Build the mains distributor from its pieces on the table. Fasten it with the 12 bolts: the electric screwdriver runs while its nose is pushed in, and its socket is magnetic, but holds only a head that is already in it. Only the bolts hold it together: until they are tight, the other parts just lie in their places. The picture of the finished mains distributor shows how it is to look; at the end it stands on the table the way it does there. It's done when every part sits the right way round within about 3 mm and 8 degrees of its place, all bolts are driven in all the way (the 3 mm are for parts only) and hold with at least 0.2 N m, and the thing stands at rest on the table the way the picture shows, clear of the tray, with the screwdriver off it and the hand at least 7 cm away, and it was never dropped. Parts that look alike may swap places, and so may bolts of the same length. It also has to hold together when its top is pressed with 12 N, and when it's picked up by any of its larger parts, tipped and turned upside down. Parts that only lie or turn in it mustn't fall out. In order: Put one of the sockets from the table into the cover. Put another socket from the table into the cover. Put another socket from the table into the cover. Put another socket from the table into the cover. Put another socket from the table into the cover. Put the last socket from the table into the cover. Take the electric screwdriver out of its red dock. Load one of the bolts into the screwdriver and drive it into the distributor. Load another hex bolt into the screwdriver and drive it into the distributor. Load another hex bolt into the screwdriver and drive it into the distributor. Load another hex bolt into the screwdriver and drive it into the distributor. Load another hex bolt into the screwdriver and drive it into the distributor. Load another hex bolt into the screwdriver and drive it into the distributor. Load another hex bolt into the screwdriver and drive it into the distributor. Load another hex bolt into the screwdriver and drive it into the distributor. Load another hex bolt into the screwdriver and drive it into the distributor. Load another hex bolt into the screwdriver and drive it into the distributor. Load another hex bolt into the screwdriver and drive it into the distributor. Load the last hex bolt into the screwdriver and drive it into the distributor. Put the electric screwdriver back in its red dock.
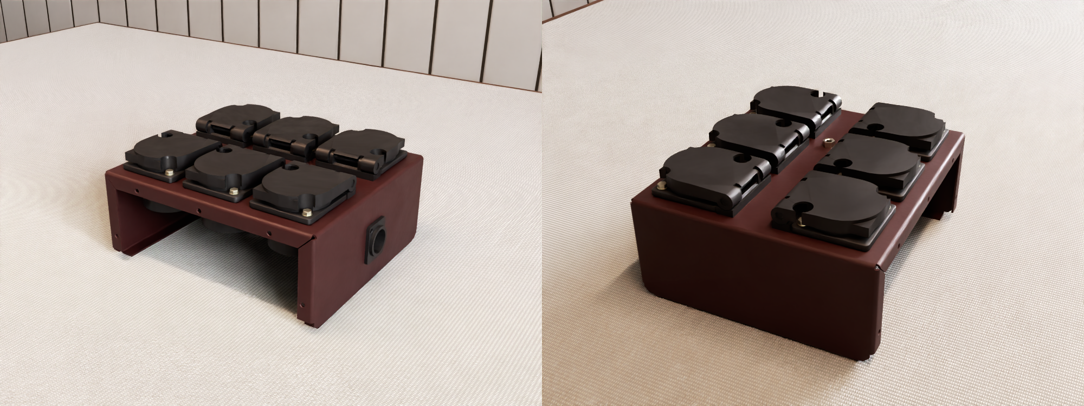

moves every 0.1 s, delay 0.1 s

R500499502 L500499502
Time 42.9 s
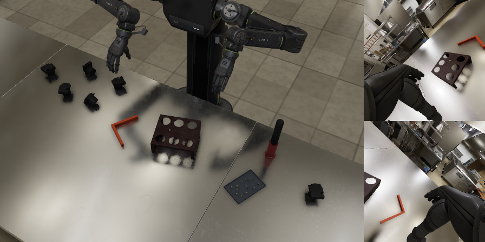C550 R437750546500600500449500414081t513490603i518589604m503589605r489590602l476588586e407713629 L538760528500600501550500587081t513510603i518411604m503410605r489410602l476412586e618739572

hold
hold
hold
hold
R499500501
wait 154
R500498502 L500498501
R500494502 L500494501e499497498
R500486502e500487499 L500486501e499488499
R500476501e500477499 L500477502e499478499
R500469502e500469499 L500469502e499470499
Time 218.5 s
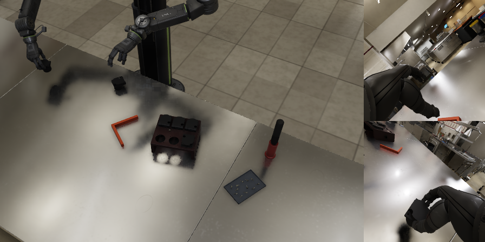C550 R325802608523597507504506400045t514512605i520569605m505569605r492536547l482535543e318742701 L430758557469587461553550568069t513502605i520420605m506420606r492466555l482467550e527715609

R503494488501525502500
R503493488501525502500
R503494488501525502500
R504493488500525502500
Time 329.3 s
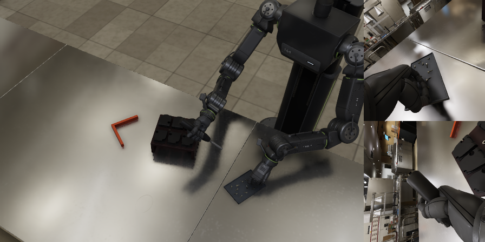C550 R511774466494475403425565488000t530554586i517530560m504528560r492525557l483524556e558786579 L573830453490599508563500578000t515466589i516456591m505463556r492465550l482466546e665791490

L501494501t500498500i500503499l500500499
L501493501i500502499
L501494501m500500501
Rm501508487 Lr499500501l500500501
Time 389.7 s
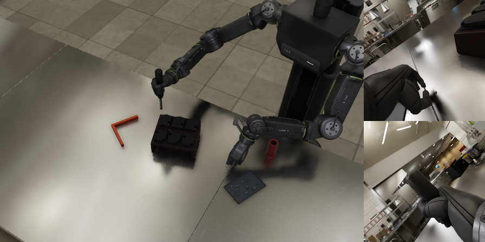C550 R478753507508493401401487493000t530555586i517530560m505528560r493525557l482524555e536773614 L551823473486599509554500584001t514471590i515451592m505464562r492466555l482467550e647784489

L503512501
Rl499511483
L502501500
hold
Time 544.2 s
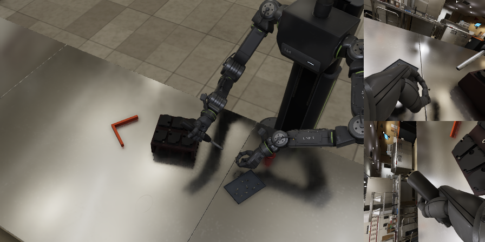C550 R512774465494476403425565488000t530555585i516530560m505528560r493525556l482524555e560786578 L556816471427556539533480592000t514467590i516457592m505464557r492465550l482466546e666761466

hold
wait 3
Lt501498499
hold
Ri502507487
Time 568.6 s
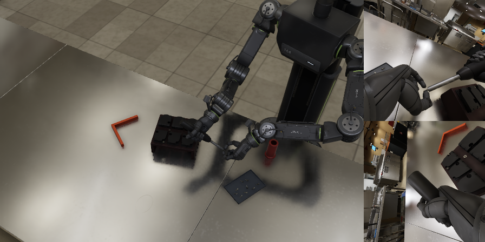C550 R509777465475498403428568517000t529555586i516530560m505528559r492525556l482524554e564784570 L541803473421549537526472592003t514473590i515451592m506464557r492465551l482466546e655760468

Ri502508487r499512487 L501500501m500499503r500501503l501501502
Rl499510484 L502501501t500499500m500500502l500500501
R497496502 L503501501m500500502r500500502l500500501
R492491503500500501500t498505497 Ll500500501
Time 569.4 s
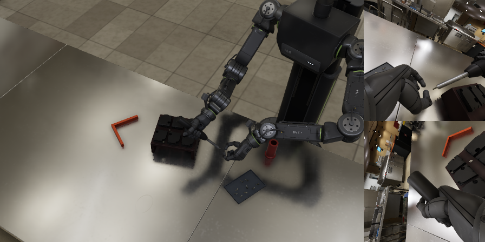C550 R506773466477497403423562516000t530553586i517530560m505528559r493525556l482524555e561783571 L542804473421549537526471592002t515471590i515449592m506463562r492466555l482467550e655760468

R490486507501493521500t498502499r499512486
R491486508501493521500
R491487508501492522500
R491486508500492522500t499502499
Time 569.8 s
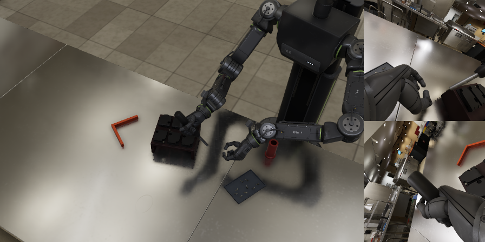C550 R503769468486493401410542510000t530553586i517530560m505528559r493525556l482524555e556783575 L542804473421549537526472592002t515471590i515449592m506463562r492466555l482467550e655760468

R490486508500493522500
R490486508501493522500
R490486508501493521500
R490486508501493522500
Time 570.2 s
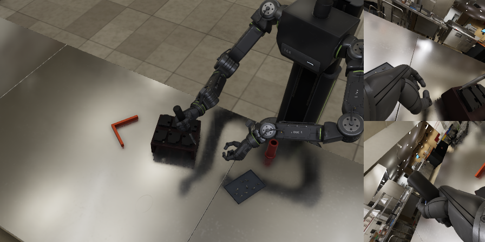C550 R499765470496492400402517502000t530553586i517530560m505528559r493525556l482524555e552782580 L542804473421549537526472592002t515471590i515449592m506463562r492466555l482467550e655760468

R491487507501493521500i501508487
R491489507501494519500
R493494506500495515500
R495503504500497510500
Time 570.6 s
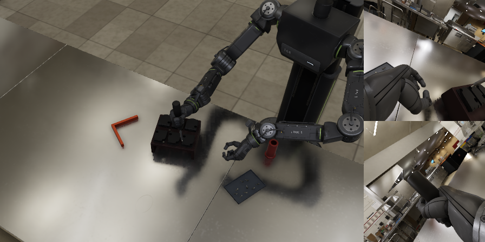C550 R496761472506493400400494495000t530553586i517530560m505528559r493525556l482524555e549780583 L542804473421549537526472592002t515471590i515449592m506463562r492466555l482467550e655760468

R499508502500498505500t498503499r498512487
R501508501
R502504501
R502502501t498504498
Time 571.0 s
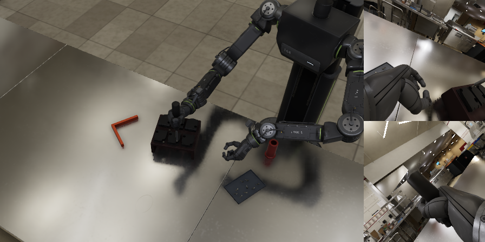C550 R495763473509493401401487492000t530553587i517530560m505528559r493525556l482524555e550781583 L542804473421549537526472592002t515471590i515449592m506463562r492466555l482467550e655760468

hold
Ri501508487
R501499500501500501500t498504497l498510483
Rt498505497
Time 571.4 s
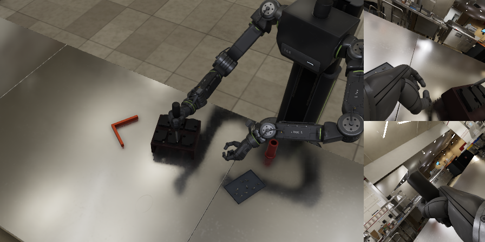C550 R495764473509493401401488492000t529553586i516530560m505528559r492525556l482524554e551782582 L542804473421549537526472592002t515471590i515449592m506463562r492466555l482467550e655760468

hold
R501498501
Rl499510484
hold
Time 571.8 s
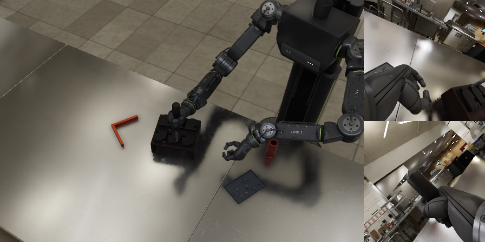C550 R495764472509493401401487492000t529554586i516530560m505528559r492525556l482524554e551781582 L542804473421549537526472592002t515471590i515449592m506463562r492466555l482467550e655760468

Rt498505497
Rl500511484
hold
hold
hold
Rt497505497
hold
Rt498506496
Rt498506496
hold
Rm500509489
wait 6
Rt498506496r499512486
hold
hold
hold
Ri502507487
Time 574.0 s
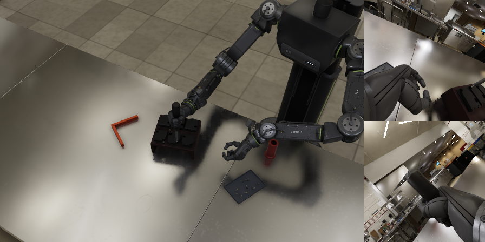C550 R495764472509493401401487492000t529555586i516530560m505528560r493525556l482524554e550781582 L542804473421549537526472592002t515471590i515449592m506463562r492466555l482467550e655760468

hold
Rt499505497
Rt499502499
Rt500501500l499511484
Rt499501500
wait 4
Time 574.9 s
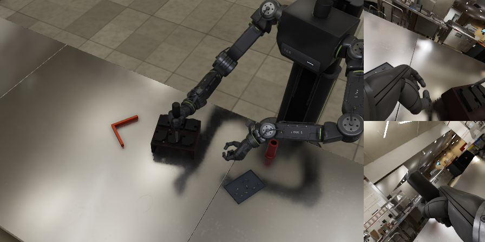C550 R495764472509493401401487492000t530553587i517530560m505528560r493525556l482524554e550781582 L542804473421549537526472592002t515471590i515449592m506463562r492466555l482467550e655760468

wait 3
Ri501508487l498510485
Rr498512486
hold
Rm499509488
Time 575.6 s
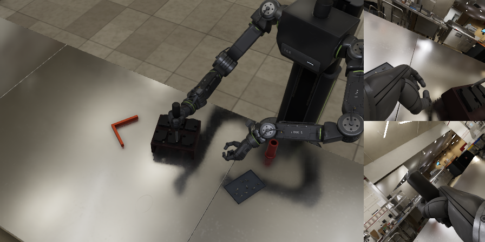C550 R495764472509493401401487492000t530553587i517530560m505528560r493525556l482524554e550781582 L542804473421549537526472592002t515471590i515449592m506463562r492466555l482467550e655760468

hold
Rt498503498l500510484
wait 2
Rt498504498
hold
Rt498504497m500509488
hold
Rt498504497
Rt498504498r499512487
hold
Rt498505498
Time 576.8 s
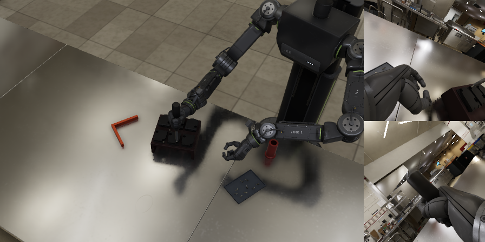C550 R495764472509493401401487492000t529554586i517530560m504528559r493525556l482524555e550781582 L542804473421549537526472592002t515471590i515449592m506463562r492466555l482467550e655760468

Rt498504498
Rt498503498m500509489
R502500501i501507487
R502504501t498504498
R502507501
R501508501
R501506501
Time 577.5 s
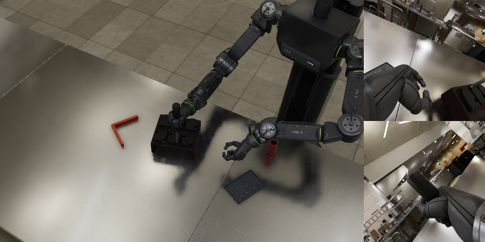C550 R496765472509493401401487492000t529554586i516530560m504528560r493525556l482524555e551782582 L542804473421549537526472592002t515471590i515449592m506463562r492466555l482467550e655760468

R502504501
R502503501t498505497
hold
R501500501l499510483
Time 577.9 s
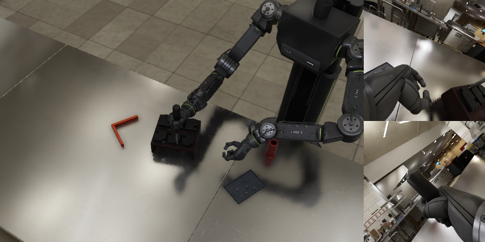C550 R496768472509493401401487492000t529554586i516530560m504528560r493525556l482524555e553783581 L542804473421549537526472592002t515471590i515449592m506463562r492466555l482467550e655760468

R501500501m501509488
R501500501t498505497r498512487
R501501501
Rt498506496
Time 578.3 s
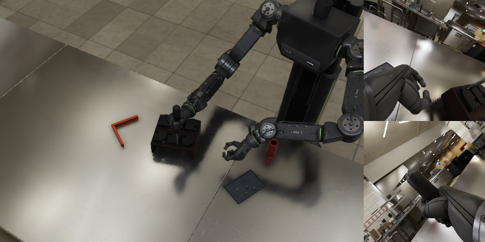C550 R496768473509493401401487492000t529554586i516530560m505528559r493525556l482524554e553783581 L542804473421549537526472592002t515471590i515449592m506463562r492466555l482467550e655760468

Rm500509489
hold
hold
hold
Rm499509489
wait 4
R501500501
R501501501
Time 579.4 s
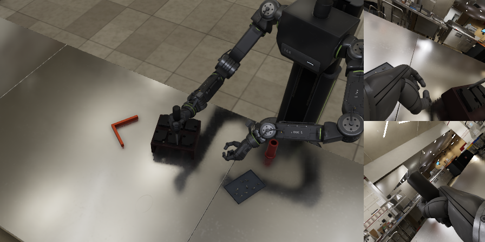C550 R496769472509493401401487492000t529555586i516530560m504528560r492525556l482524554e554784581 L542804473421549537526472592002t515471590i515449592m506463562r492466555l482467550e655760468

R501502501
R501502501
R501503501
R501503501t497506496
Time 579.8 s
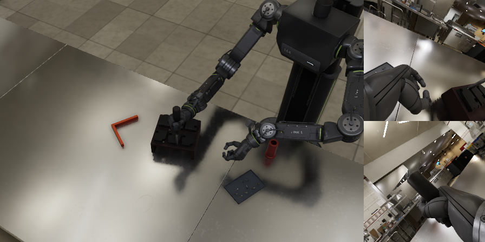C550 R496770472509493401401487492000t529555586i516530560m504528560r492525556l482524554e554784581 L542804473421549537526472592002t515471590i515449592m506463562r492466555l482467550e655760468

R501503500
R501504500m500509488r499512486
Rt498506496 L500500500
hold
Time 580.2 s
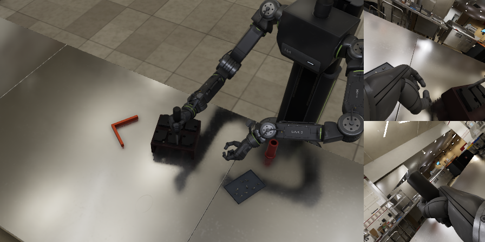C550 R496770472509494401401486492000t529555585i516530560m504528559r492525556l482524554e555784580 L542803473421549537526472592002t515471590i515449592m506463562r492466555l482467550e655760468

Ri502507486
R500502502
Rl500510483
R500502502t499503499
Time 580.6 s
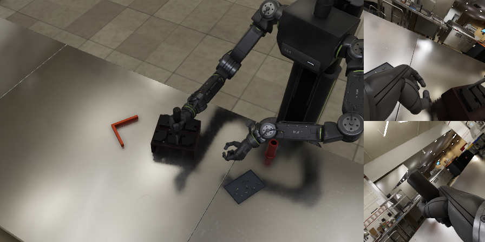C550 R496771472509494401401486492000t529555585i517530560m505528559r493525556l482524554e555784580 L542804473421549537526472592002t515471590i515449592m506463562r492466555l482467550e655760468

Rt500501500
R500503501m500509489
Rt499501499
hold
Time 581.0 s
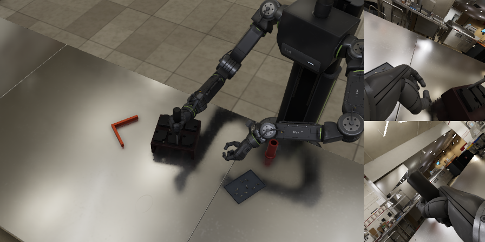C550 R496771472509494401401486492000t530553587i517530559m505528559r493525556l482524554e555784580 L542804473421549537526472592002t515471590i515449592m506463562r492466555l482467550e655760468

hold
Ri501508487r498512487
hold
hold
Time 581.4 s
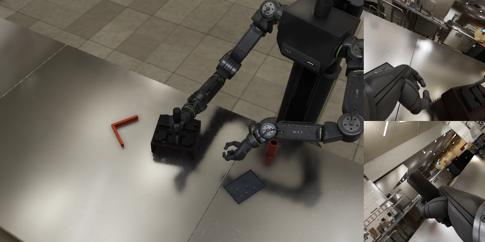C550 R496771472509495401401486492000t530553586i517529559m505528559r493525556l482524554e555784580 L542804473421549537526472592002t515471590i515449592m506463562r492466555l482467550e655760468

R500502502
Rt498503499
Rl499510483
Ri500508487
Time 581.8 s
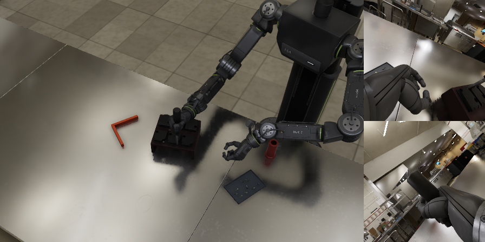C550 R496771472509495401401487492000t530553586i517530559m505528559r492525556l482524554e555784580 L542804473421549537526472592002t515471590i515449592m506463562r492466555l482467550e655760468

Rt499502499
hold
R500502502t499503498r499512487
Ri501508487
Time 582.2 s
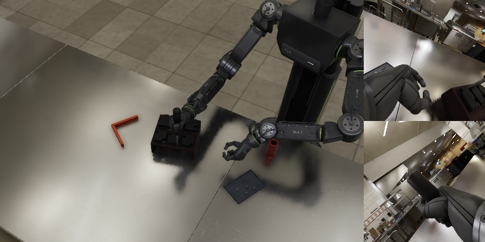C550 R496771472509495401401487492000t530553587i516530559m505528559r492525556l482524554e555784580 L542804473421549537526472592002t515471590i515449592m506463562r492466555l482467550e655760468

R500503502t498503498
Rt498504498
R501503501
hold
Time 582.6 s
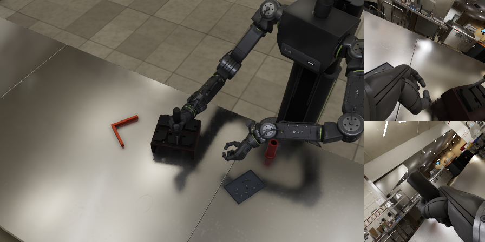C550 R496772472509494401401487492000t530553586i516530559m505528559r493525556l482524554e555784580 L542804473421549537526472592002t515471590i515449592m506463562r492466555l482467550e655760468

Rt498504498
hold
hold
Rt498505497r498512487
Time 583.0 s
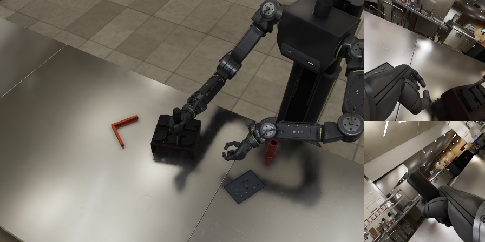C550 R496772472509495401401486492000t529554586i516530560m505528559r493525556l482524554e555784580 L542804473421549537526472592002t515471590i515449592m506463562r492466555l482467550e655760468

hold
R500503502
hold
R501503501t498505497
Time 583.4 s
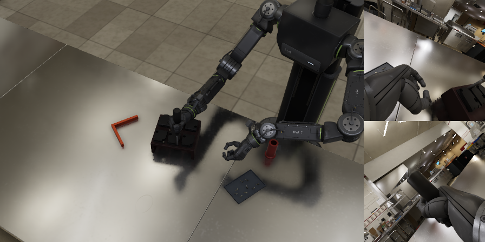C550 R496772472509495401401486492000t529554586i516530560m505528559r492525556l482524554e555784580 L542804473421549537526472592002t515471590i515449592m506463562r492466555l482467550e655760468

R501503501
hold
hold
Rt498506496i502508488
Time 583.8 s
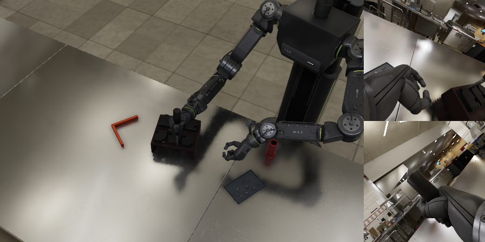C550 R496772472509495401401486492000t529554586i516530560m505528559r492525556l482524554e555784579 L542804473421549537526472592002t515471590i515449592m506463562r492466555l482467550e655760468

hold
hold
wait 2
Rt497506497
hold
